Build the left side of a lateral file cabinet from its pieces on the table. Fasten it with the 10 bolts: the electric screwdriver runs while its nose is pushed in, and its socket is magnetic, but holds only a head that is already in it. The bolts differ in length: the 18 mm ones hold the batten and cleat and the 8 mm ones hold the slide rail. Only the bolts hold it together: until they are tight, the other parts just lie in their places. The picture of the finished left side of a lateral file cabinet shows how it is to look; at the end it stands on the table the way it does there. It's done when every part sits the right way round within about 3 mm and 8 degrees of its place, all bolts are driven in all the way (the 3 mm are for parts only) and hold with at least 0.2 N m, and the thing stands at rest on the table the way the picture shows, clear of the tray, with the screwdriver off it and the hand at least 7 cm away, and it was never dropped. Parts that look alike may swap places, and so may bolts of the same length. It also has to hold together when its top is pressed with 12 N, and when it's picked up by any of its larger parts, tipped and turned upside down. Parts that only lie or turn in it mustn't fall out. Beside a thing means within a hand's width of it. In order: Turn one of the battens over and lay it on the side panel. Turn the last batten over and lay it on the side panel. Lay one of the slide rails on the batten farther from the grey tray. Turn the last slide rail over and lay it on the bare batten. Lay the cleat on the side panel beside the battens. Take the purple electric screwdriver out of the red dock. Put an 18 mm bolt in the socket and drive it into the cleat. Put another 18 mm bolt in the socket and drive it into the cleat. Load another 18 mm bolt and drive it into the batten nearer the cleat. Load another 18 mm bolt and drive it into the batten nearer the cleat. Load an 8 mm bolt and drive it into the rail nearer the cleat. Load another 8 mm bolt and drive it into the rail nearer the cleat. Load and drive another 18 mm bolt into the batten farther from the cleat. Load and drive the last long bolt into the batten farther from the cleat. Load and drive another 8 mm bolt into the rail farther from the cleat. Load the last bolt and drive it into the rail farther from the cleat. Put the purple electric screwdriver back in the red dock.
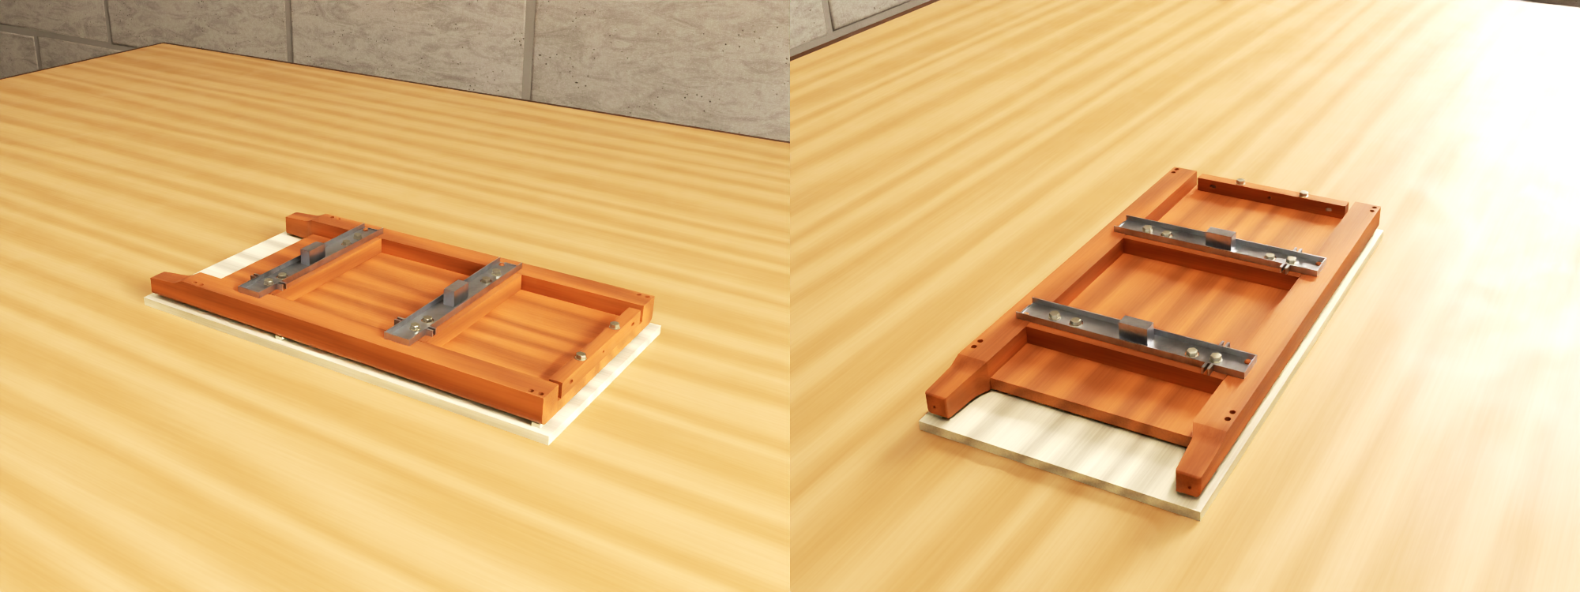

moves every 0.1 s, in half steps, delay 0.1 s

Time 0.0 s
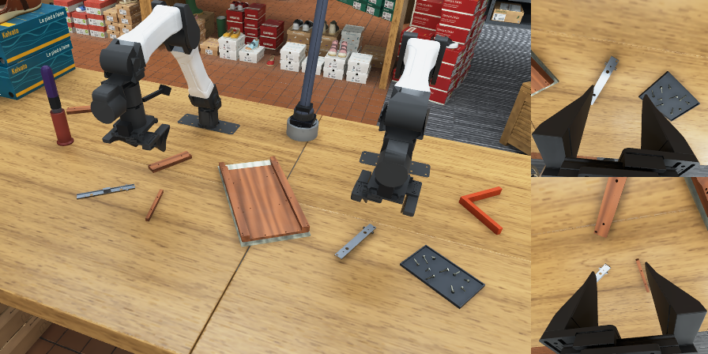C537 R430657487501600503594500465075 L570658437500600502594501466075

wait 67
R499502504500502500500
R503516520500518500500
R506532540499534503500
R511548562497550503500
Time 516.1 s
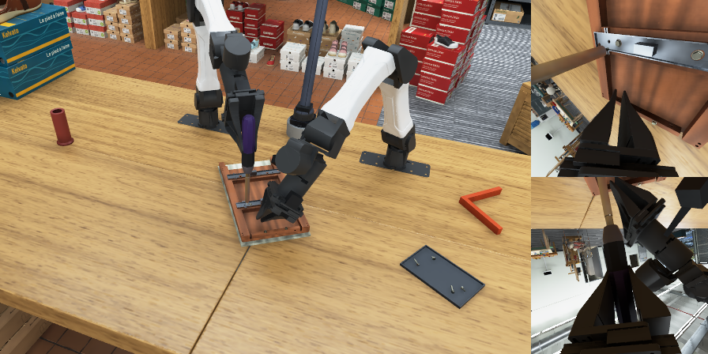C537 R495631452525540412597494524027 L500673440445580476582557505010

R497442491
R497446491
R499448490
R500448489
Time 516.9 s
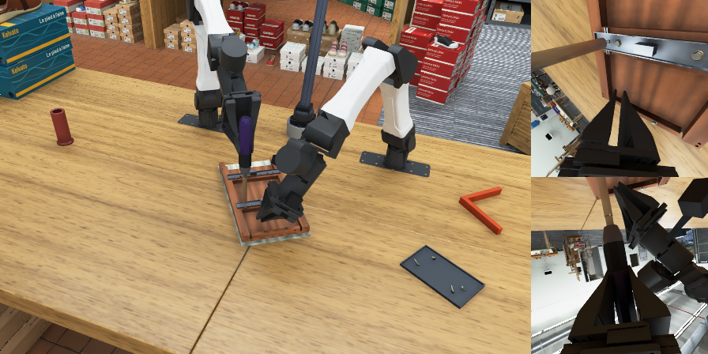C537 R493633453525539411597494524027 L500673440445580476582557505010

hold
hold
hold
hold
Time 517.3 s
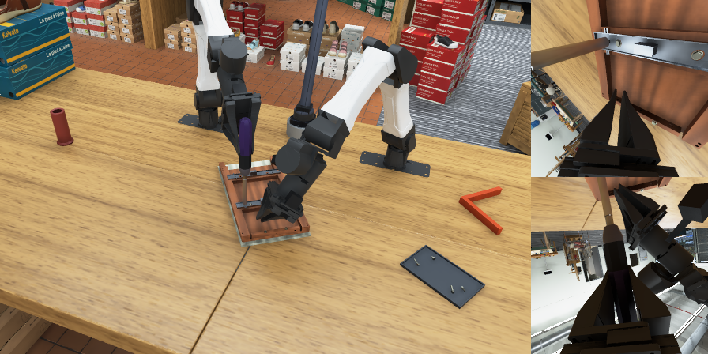C537 R493634454525539411597494524027 L500673440445580476582557505010

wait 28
L502510499
R503444484 L502514499
R501466491488498496500 L499514503
R497496503500498500500 L501514502
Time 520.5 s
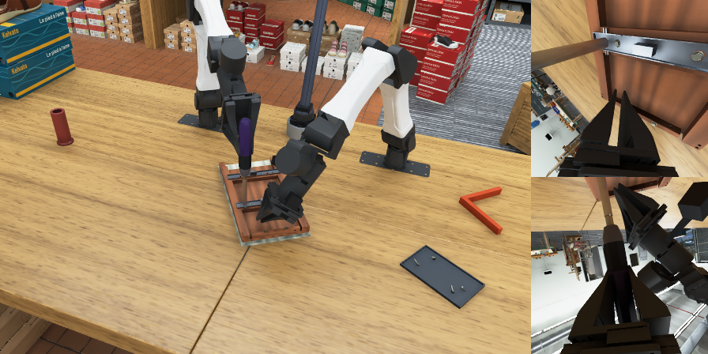C537 R493635454525539411597494524027 L500674440445580476582557505010

R495526515510500505500 L502514499
R492558526520500510500 L502516499
R484588540533500514500 L503518503501500497500
R479618554544500516500 L506520506502500495500
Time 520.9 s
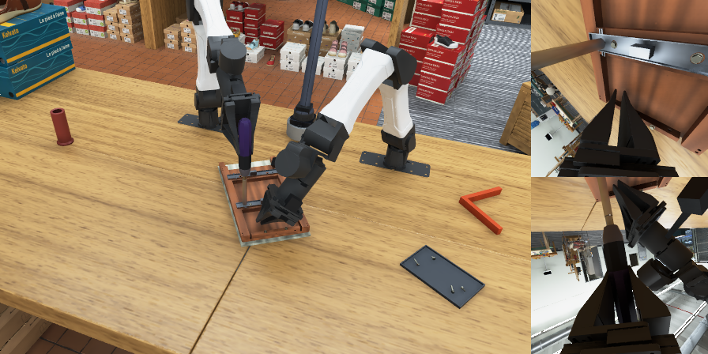C537 R494635454525540412597494525027 L500676440446580476582557506010

R474634564552500520500 L513526506504500492500
R474646571555500523500 L517534511505500490500
R473648573557500522500 L521542516508500487500
L529550517509500484500
L535558519510500481500
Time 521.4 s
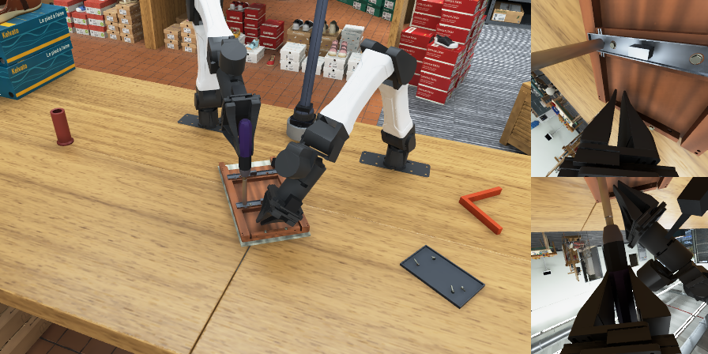C537 R493636454525541412597494525027 L500676440446581476582557505010

L538566524513500478500
R471646572 L538568524513500476500
R471646574
hold
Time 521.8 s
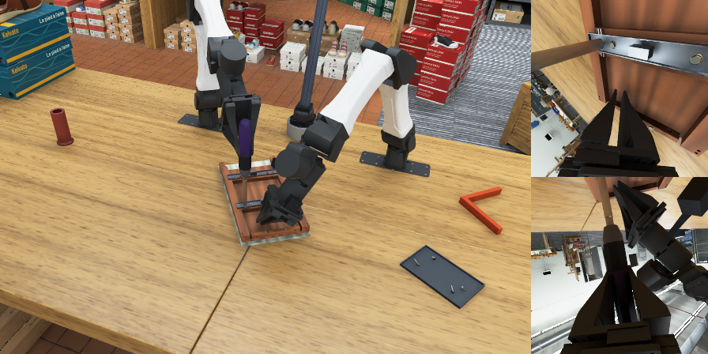C537 R493636454525541412597494525027 L500676440446581476582556505010

hold
L540568524
R471646574
hold
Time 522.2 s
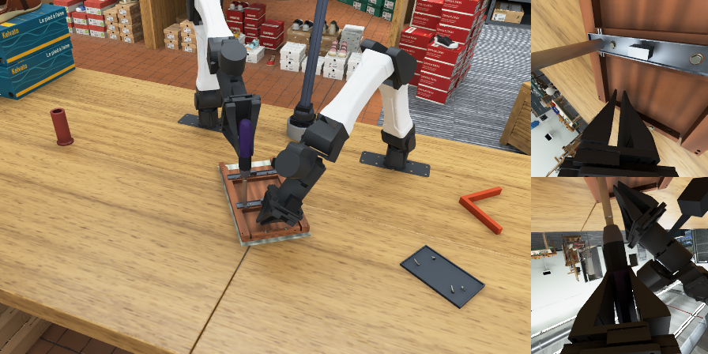C537 R494636454525541412597494525027 L501676440446581476582557506010

R469646575
hold
hold
R471646574
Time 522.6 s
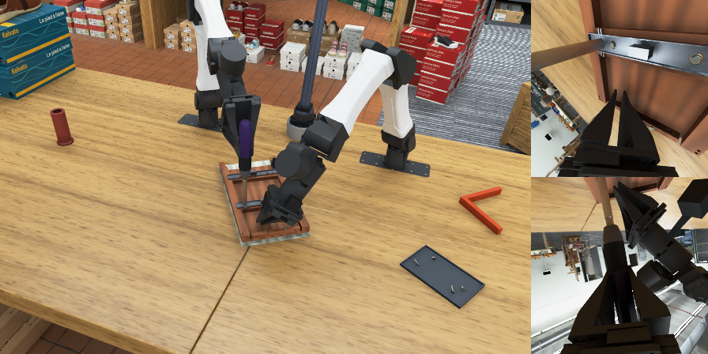C537 R493637454526540412597494525027 L501676440446581476582556506010

hold
hold
R471648574
hold
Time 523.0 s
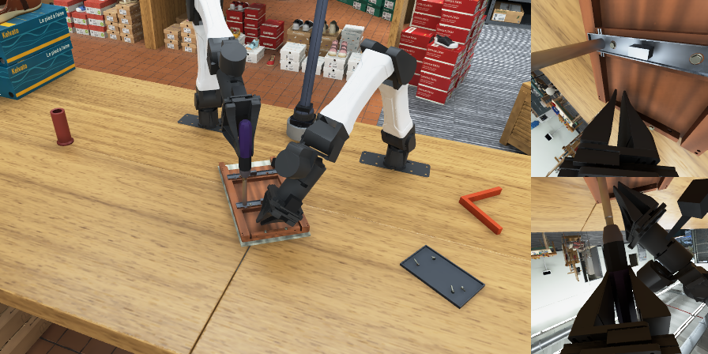C537 R493637454526540412597494525027 L501676440446581476582556506010

hold
hold
R469646575
hold
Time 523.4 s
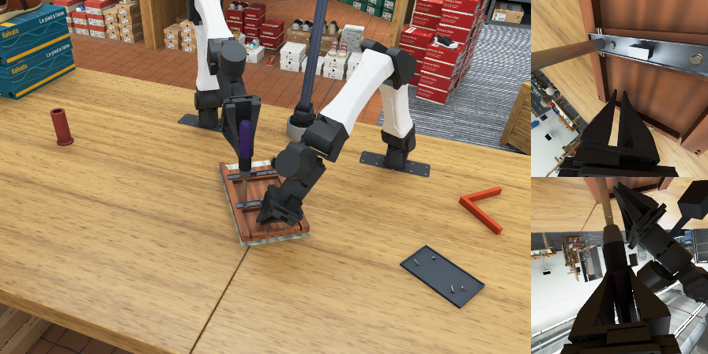C537 R493637454525540412597494525027 L501676440446581476582556506010

hold
R471644574
R472640571554500521500
hold
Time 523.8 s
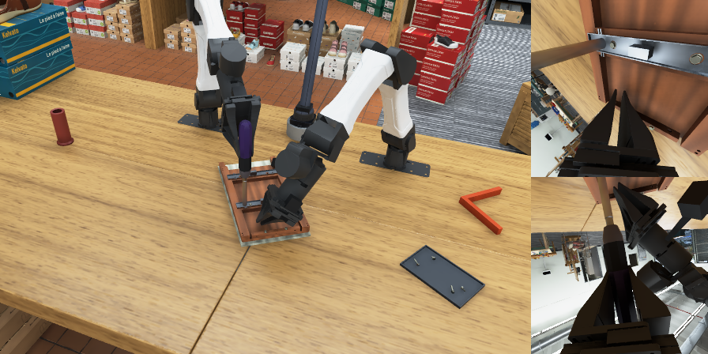C537 R494637454526541412597494525027 L501676440446581476582556506010

hold
hold
hold
hold
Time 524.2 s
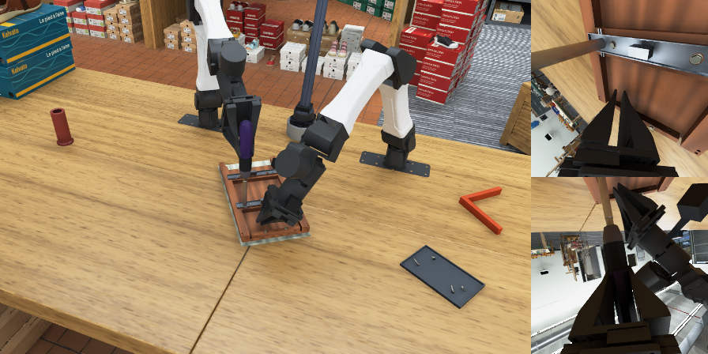C537 R494637454526540412596495526027 L501676440446581476582556506010

R471634568554504519500
R476602551541504515500
R481562530527504510500
R491532516515502505500
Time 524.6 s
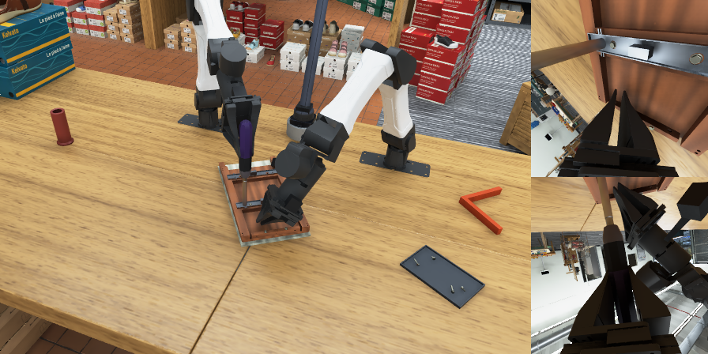C537 R493636454526540412596494526027 L501676440446581476582556506010

R495506504505502502500
R496500501503502501500
R492504503504504501500
R489538517517502507500
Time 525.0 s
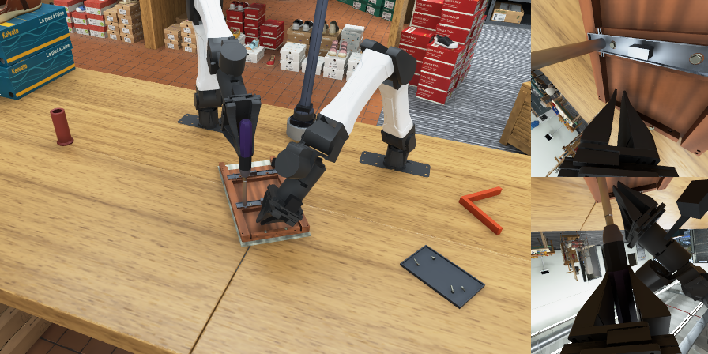C537 R493635454526539412596494526027 L501676440446581476582556506010

R485578535532502512500
R478612552544502516500
R469644568556502520500
R469652575561502521500
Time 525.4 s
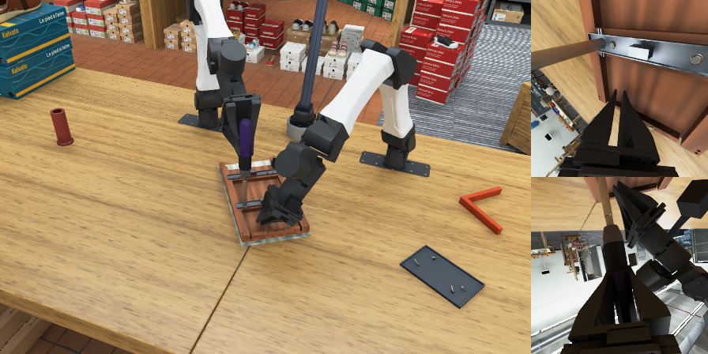C537 R493636454526540412597494526027 L501676440446581476582556506010

R469650575559502521500
hold
hold
R469644573558502520500
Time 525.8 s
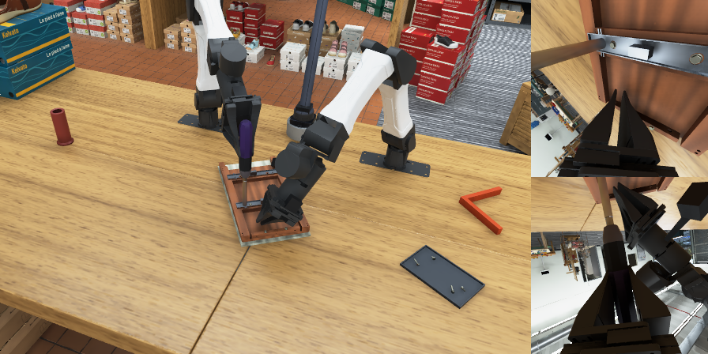C537 R494637454526540412596495526027 L501676440446581476582556506010

R472640570556502520500
R471640568
R469640568
R472638570554502519500
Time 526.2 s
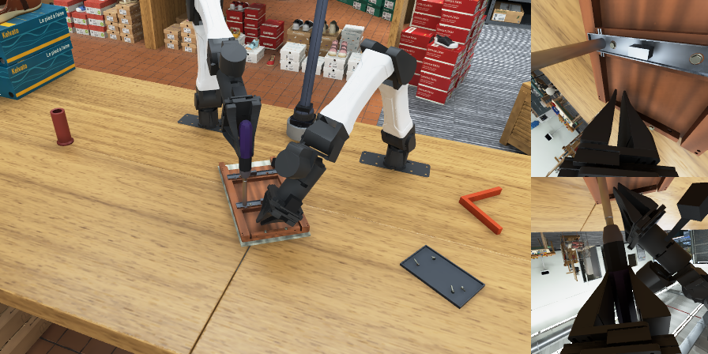C537 R493637454526541412596495526027 L501676440446581476582556506010

hold
hold
R471638568
R476606553543502514500
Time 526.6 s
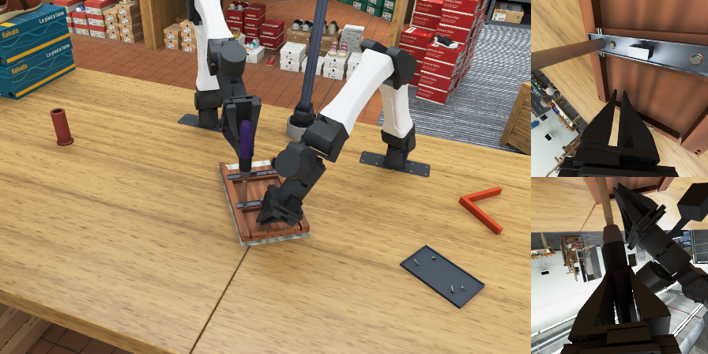C537 R494637454526540412596494526027 L501676440446581476582556506010

R482562534527502510500
R491526516512502504500
R499490498498502501500
R499452485485504495500
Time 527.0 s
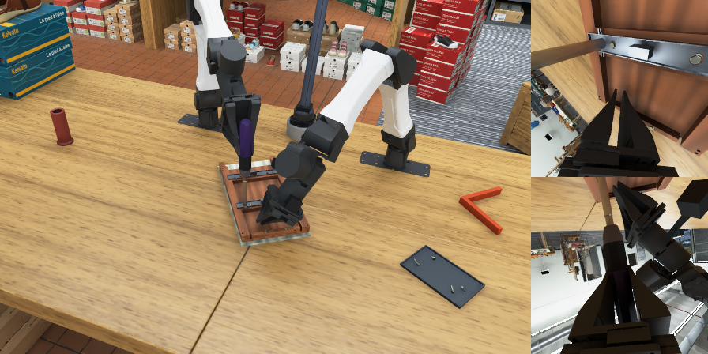C537 R494636454526539412596494526027 L501676440446581476582556506010

R501414474473504489500
R507382472461502486500
R510354469452500483500
R509330465446502481500
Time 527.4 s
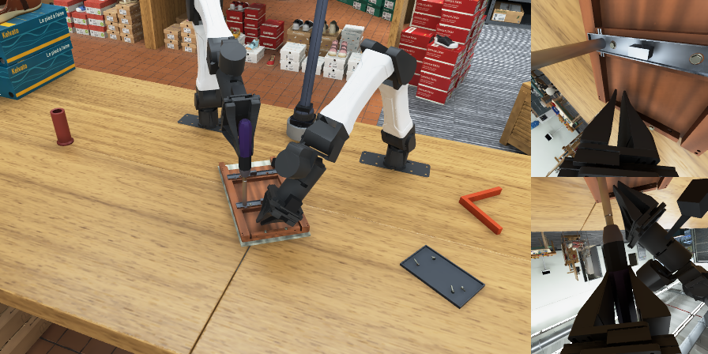C537 R493635454526538411597494525027 L501676440446581476582556506010

R513312466441502479500
R509308465445502482500
R508312469452500483500
R505350483466500489500
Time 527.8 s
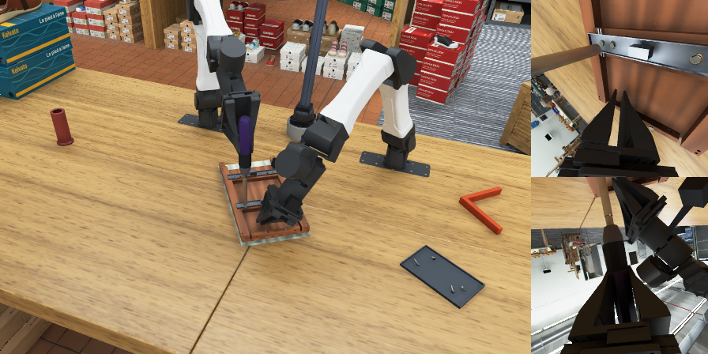C537 R494630452526535410597494525027 L500676440446581476582557505010

R503400501483500495500
R496432508493500498500
R496440506493500498500
R502438499489500498500
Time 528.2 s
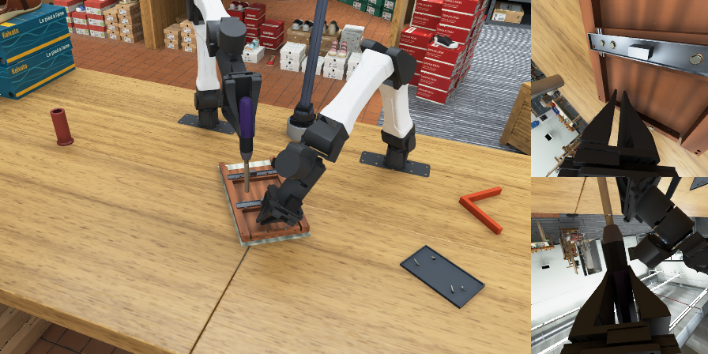C537 R494621452526535410597493525027 L501676440446581476582557505010

R504434494
hold
hold
hold
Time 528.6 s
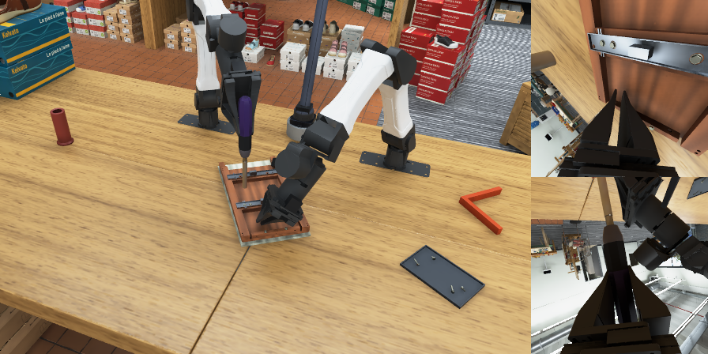C537 R493621454525539412597494525027 L501676440446581476582557506010

hold
hold
hold
hold
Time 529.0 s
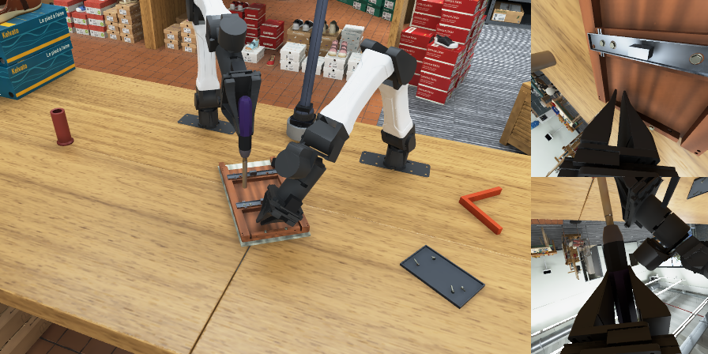C537 R493621454525539412597494525027 L501676440446581476582557506010

hold
hold
hold
hold
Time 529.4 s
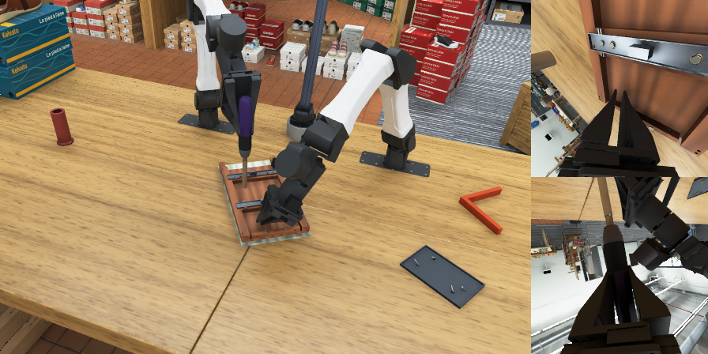C537 R493621454525539412597494525027 L501676440446581476582557506010

hold
hold
hold
hold
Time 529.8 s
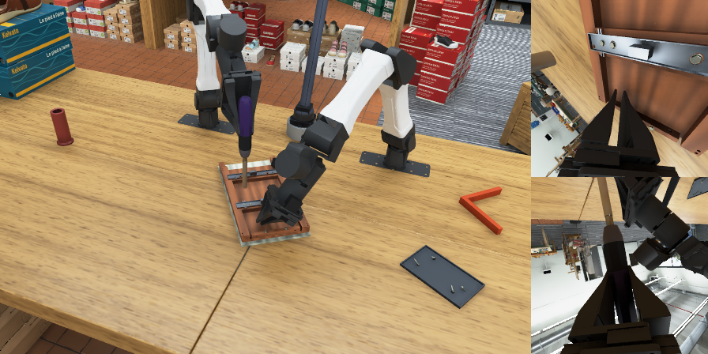C537 R493621454525539412597494525027 L501676440446581476582557506010

hold
hold
hold
hold
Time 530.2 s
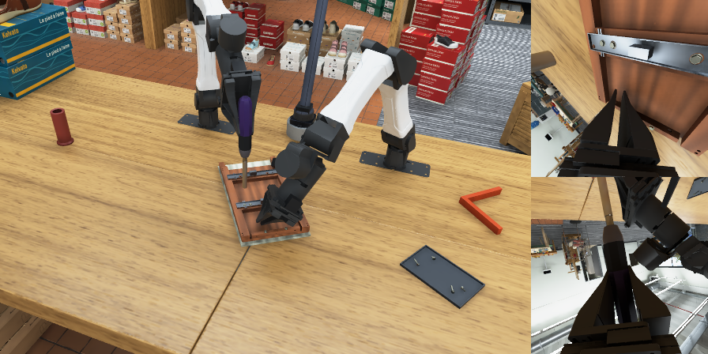C537 R493621454525539412597494525027 L501676440446581476582557506010

hold
hold
hold
hold
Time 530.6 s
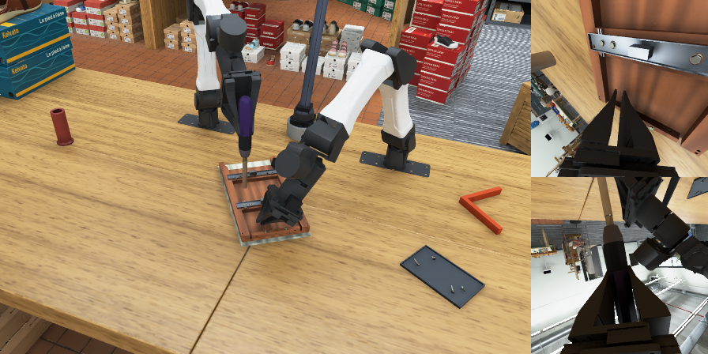C537 R493621454525539412597494525027 L501676440446581476582557506010

hold
hold
hold
hold
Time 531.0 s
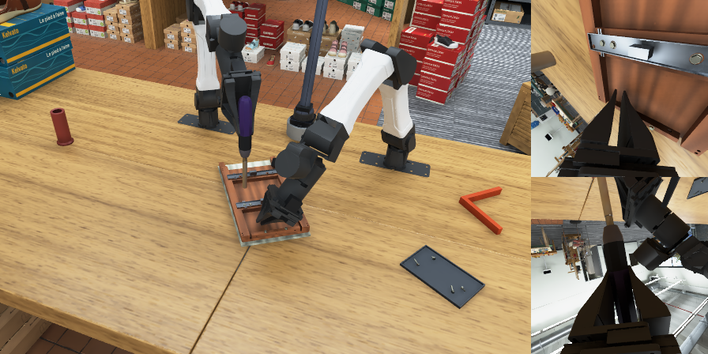C537 R493621454525539412597494525027 L501676440446581476582557506010

hold
hold
hold
hold
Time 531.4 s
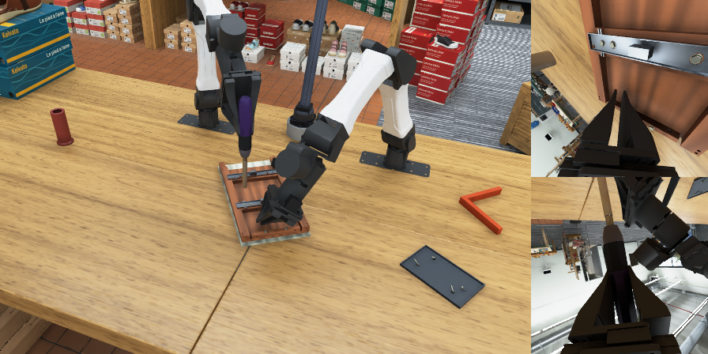C537 R493621454525539412597494525027 L501676440446581476582557506010

hold
L538564523512500479500
L526546514507500485500
L513520508506500492500
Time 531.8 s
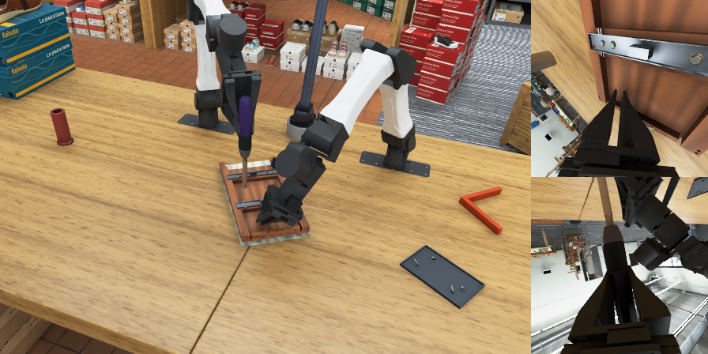C537 R493621454525539412597494525027 L501676440446581476582557506010

L512482498502498495500
L514448486502496495500
L531436457502484495500
L548440427504474494505
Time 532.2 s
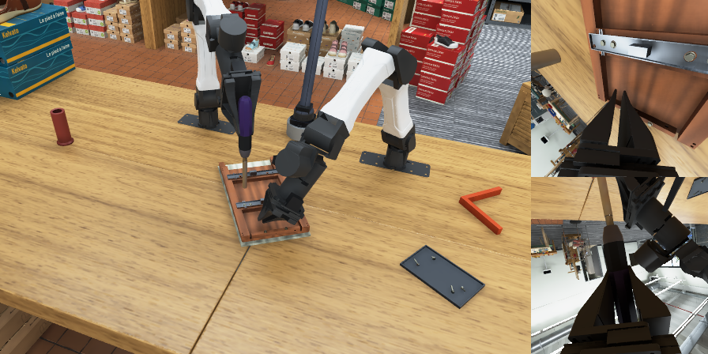C537 R493621454525539412597494525027 L502673440448582478583555508010

L564462418507468491500
R507434485478498493500 L572484417509464490500
R522424479474490486500 L581506424513464489500
R541410473467480480500 L590516430517464488500
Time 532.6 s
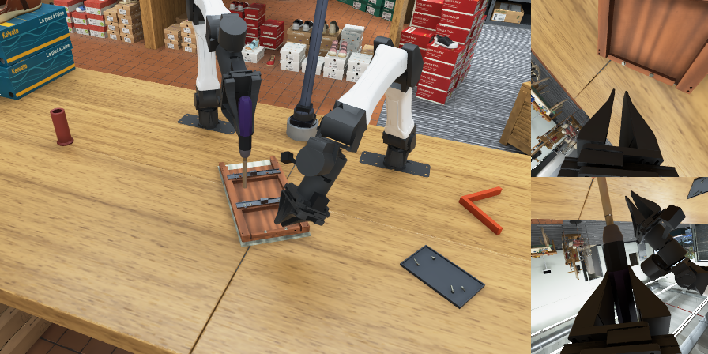C537 R493621453526539412597493525027 L513665425457586472582550527015

R560394466463468473500 L592516435519464489500
R569384467457460469500 L594514441517464489500
R570378475455456469500 L599512443516464490506
R566378487454454472500 L602510447516464490504
